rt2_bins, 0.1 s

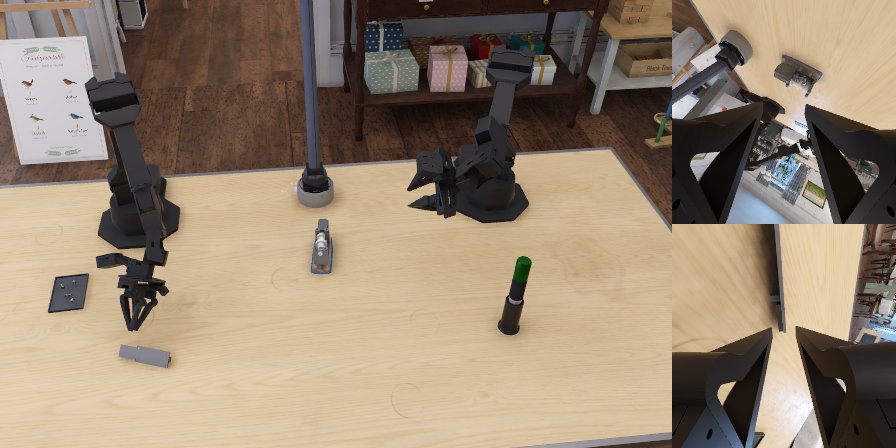R 470 -429 54, 64 -30 -71, 67 -25 70, 21. L 305 195 221, -38 -67 -64, 89 -9 -44, 38. Camera 1480 -94 1152, -76 8 -64, 10 99 0

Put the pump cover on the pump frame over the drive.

0 129 127 126 128 128 128 173 128 128 128 128 128 128 107
